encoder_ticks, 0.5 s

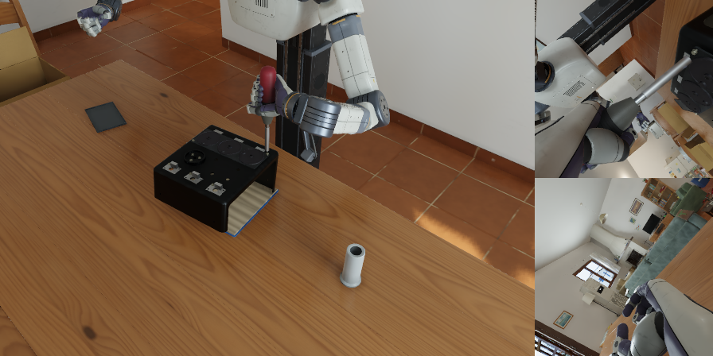R joints 12 97 -53 110 51 54 118, 442 -333 1070, 15 97 17, 99 -16 0, 3, tips 17 34 107, 18 60 108, 7 43 74, -10 40 66, -21 39 59. L joints 14 37 15 99 124 -106 -155, 447 262 1048, 50 -86 -8, 86 49 15, 0, tips 37 -65 102, 19 -35 72, 5 -33 72, -8 -28 68, -21 -28 65. Torso joints 705. Base. Camera 1078 919 1611, -55 -50 -66, -67 74 0
2180,3155,1447,3304,2628,2658,3395,3,17,34,107,18,60,108,7,43,74,-10,40,66,-21,39,59,2212,2464,2215,3173,3460,837,281,0,37,-65,102,19,-35,72,5,-33,72,-8,-28,68,-21,-28,65,705,0,0,2048

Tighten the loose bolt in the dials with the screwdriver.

2180,3155,1447,3304,2626,2660,3397,3,17,33,107,18,60,108,7,44,74,-10,41,66,-22,39,59,2203,2482,2200,3174,3469,852,270,0,34,-71,98,21,-42,53,6,-44,57,-10,-44,55,-22,-40,45,705,0,0,2048
